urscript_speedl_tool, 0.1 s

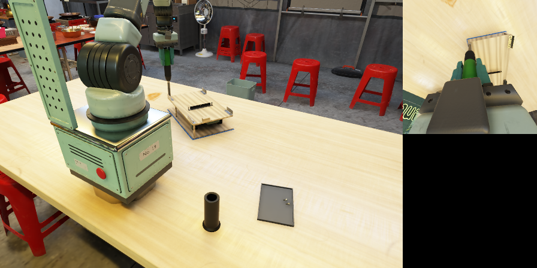R -155 340 1193, -1 100 2, 91 0 43, 30. Camera 579, 0 51 86, 100 1 0

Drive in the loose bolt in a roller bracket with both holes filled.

speedl(in_tool([0.000, 0.000, 0.000, 0.00, 0.00, 0.00]), a=5)
rq_move(255)
